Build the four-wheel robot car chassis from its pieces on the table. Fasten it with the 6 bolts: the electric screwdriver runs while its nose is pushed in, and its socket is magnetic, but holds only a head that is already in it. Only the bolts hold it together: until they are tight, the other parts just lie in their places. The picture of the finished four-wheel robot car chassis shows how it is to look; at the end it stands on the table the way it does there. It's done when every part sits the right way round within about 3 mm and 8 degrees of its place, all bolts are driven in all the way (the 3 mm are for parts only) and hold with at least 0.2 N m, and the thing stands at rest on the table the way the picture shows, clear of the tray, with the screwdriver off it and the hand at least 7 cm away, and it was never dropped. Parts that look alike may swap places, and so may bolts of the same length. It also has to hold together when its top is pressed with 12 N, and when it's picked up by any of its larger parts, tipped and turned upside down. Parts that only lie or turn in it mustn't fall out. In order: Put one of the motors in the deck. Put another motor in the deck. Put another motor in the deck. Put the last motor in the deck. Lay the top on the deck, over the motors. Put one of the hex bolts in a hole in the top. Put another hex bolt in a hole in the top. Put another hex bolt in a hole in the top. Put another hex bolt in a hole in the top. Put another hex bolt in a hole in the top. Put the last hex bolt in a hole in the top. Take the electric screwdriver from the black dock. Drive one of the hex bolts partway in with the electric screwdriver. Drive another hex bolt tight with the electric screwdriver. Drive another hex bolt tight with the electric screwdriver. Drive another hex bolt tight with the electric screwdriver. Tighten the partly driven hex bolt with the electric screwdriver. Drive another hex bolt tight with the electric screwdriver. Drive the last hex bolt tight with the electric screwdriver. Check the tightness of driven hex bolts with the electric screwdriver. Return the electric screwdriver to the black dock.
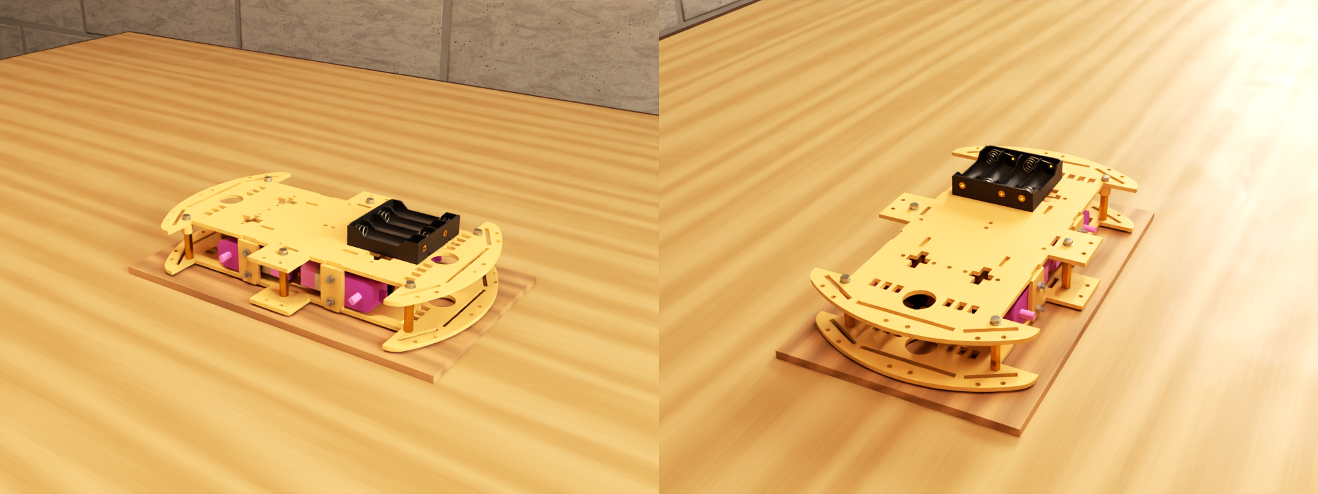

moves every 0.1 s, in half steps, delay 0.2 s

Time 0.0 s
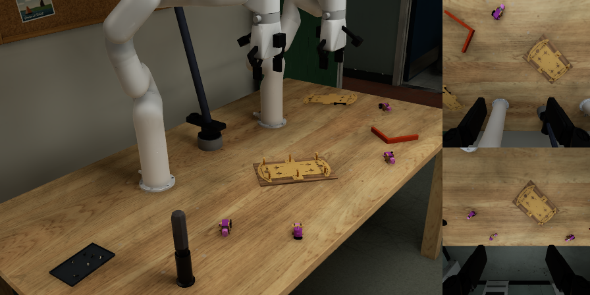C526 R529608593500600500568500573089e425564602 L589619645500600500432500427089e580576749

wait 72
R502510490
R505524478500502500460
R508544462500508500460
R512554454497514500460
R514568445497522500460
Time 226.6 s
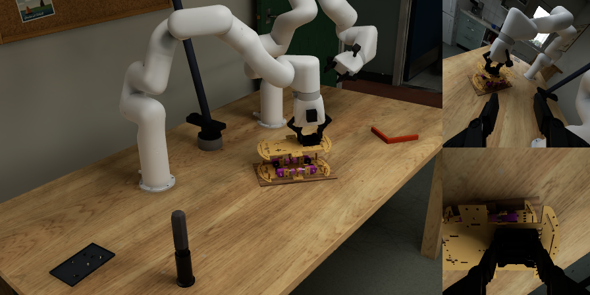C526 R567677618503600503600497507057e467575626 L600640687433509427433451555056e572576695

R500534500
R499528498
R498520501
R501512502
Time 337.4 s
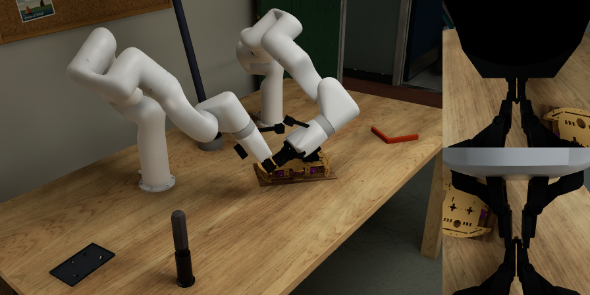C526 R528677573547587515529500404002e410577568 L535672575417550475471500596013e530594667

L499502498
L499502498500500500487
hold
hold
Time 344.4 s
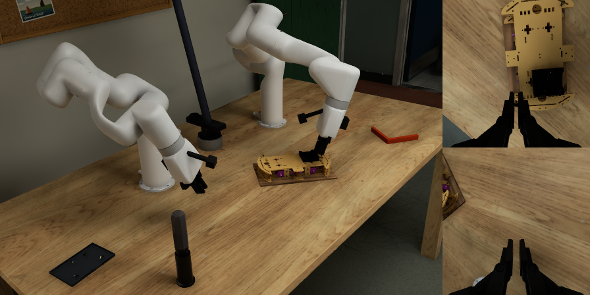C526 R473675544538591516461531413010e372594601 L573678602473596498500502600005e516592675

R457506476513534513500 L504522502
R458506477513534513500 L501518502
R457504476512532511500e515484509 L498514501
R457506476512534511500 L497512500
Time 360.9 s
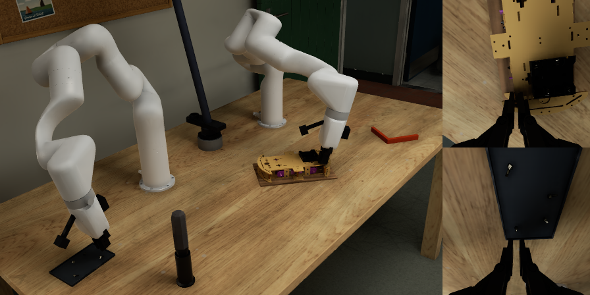C526 R408693508514598516423501564010e395575587 L576689605477597500502501600005e514596672

hold
hold
hold
hold
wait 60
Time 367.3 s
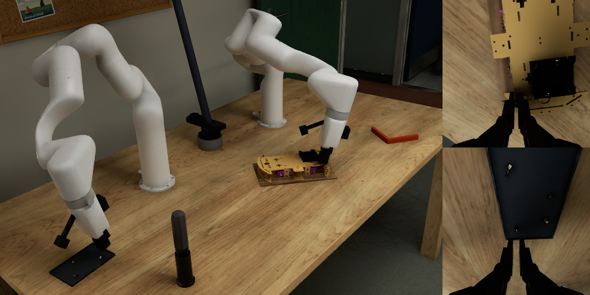C526 R408693508514598516423501564010e395575587 L576689605477597500502501600005e514596672

hold
hold
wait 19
R500510500500506500500
R503522500500514500500
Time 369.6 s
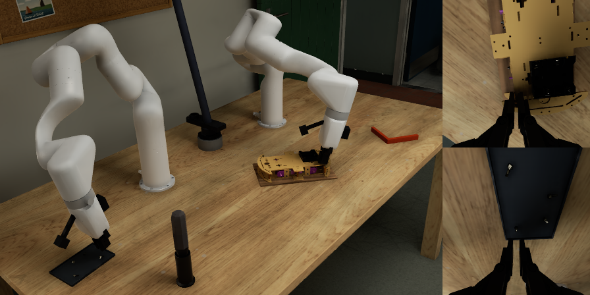C526 R408693508514598516423501564010e395575587 L576689605477597500502501600005e514596672

R503526503500516500500
R503520500500512500500
R500516500
R503512500500502500500
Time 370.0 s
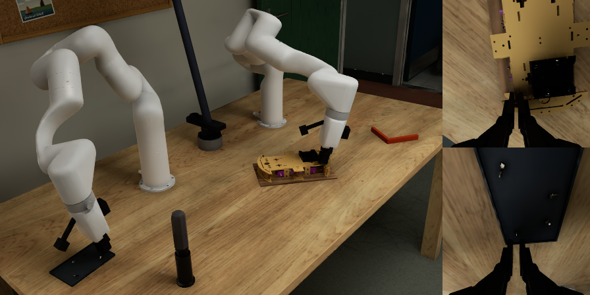C526 R408697508515598515429501570010e394577585 L576689605477597500502501600005e514596672

R502508499
R500506500
R500506500
R500504500
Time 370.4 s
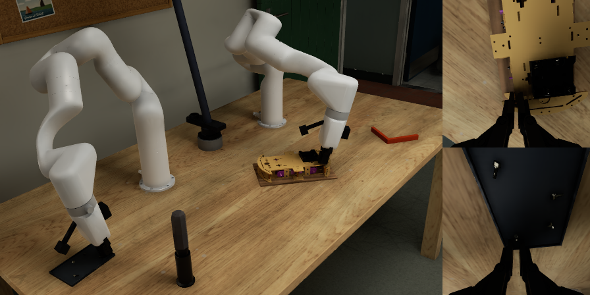C526 R408699508516598515430500572010e393577584 L576689605477597500502501600005e514596672

R500504500
R500504500500500500495
R500504500500500500495
R500504500500500500495
hold
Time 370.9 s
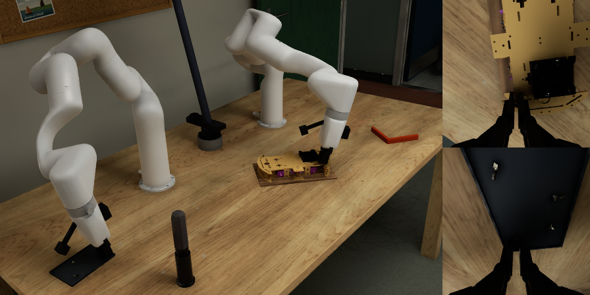C526 R408700508515598515430500572010e393578584 L576689605477597500502501600005e514596672

R503504500499500498494
R501498502
hold
R500504500
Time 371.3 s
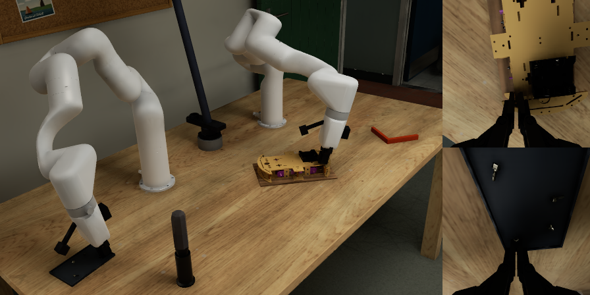C526 R408700508515598514430501572002e393578584 L576689605477597500502501600005e514596672

hold
hold
hold
hold
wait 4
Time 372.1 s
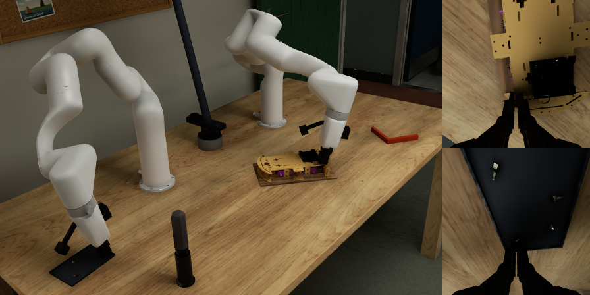C526 R408700508516598514430501572002e393578584 L576689605477597500502501600005e514596672

hold
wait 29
L499504498500500500514
R501494502 L499504498500500500505
R500480500
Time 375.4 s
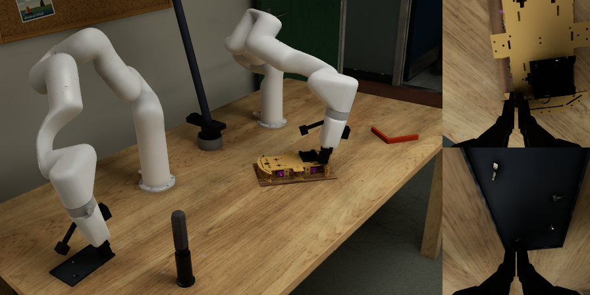C526 R408700508516598514430501572002e393578584 L576689604477597500501501600006e514596672

R504458499
R509442498500498500500 L501498502
R528434503499494498500 L500496500
R556434508497490497500 L500492500
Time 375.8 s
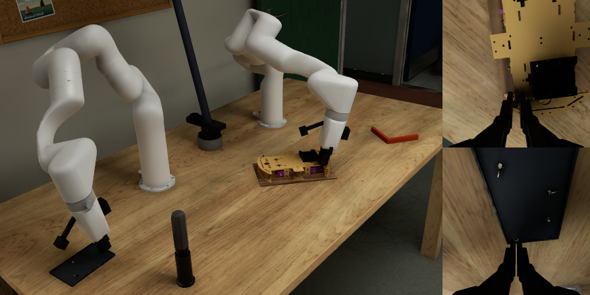C526 R409692507515598514430501571002e397574588 L576689604477597500502501600011e514597672

R580440512495480494500 L500486500
R593448512494472492500 L500484500
R587456514491468489500 L497480497
R584460511488464489500 L501476494500502503505
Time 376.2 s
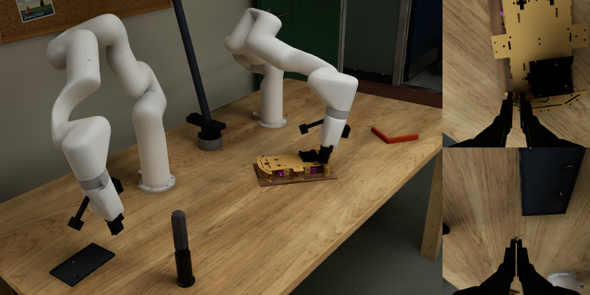C526 R423680509517598512422506562002e407568595 L576687605477597500502501600011e514595673

R574462512488464489500 L500476490499502508500
R573464513488464492500e461516522 L501482489499502514500
R573462513488464492500 L493484482497504518500
R573462513488464492500 L494486484497502518497
